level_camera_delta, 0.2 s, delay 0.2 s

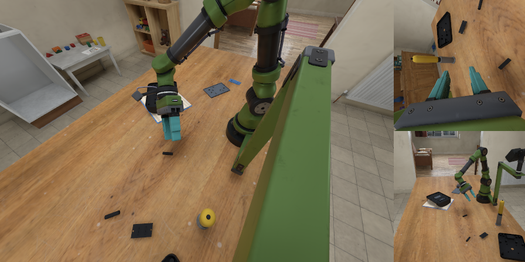R -80 356 237, 10 66 -75, -57 65 50, 46. Camera 537, 0 81 59, 100 0 0

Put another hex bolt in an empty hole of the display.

R496502542507528481497
